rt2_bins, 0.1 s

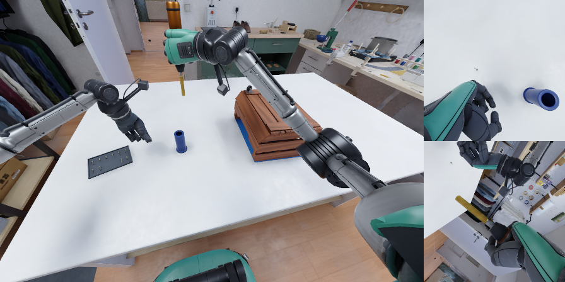R 682 -43 1104, 99 1 -13, -3 99 -15, 0, tips 35 63 103, 20 37 68, 6 36 68, -9 32 64, -22 31 62. L 556 102 837, -47 -40 -79, -78 -24 58, 0, tips 17 -36 106, 18 -58 108, 6 -43 75, -10 -40 66, -21 -39 60. Base. Head -14 37. Camera 163 -20 1243, 65 -19 -74, -23 -97 4

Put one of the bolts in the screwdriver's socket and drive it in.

0 128 128 128 128 128 128 255 128 128 128 128 128 128 128 128 128 128 128 128 128 128 128 137 136 128 142 117 138 255 128 128 128 128 128 128 128 128 128 128 128 128 128 128 128 128 128 128 128 128
